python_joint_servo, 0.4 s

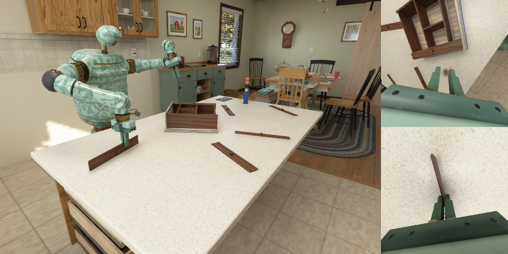R joints 106 57 -112 90 -113 84 -80, 541 -368 802, 0 -1 -100, 100 -4 0, 4. L joints 105 54 -65 116 132 -129 7, 514 247 1051, 34 -3 -94, -93 15 -34, 21. Torso joints 227. Base. Camera 1214 -1100 1240, -38 86 -35, 91 41 0
right.servo_j([1.850, 0.991, -1.947, 1.566, -1.970, 1.474, -1.395])
right.gripper.move(0.004)
left.servo_j([1.838, 0.937, -1.128, 2.016, 2.310, -2.250, 0.118])
left.gripper.move(0.021)
torso.move(0.227)
base.move(0.000, 0.000, 0.000)

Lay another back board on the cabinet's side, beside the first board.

right.servo_j([1.935, 1.006, -1.953, 1.628, -1.967, 1.536, -1.425])
right.gripper.move(0.000)
left.servo_j([1.771, 0.727, -1.145, 1.846, 2.283, -2.111, 0.168])
torso.move(0.230)
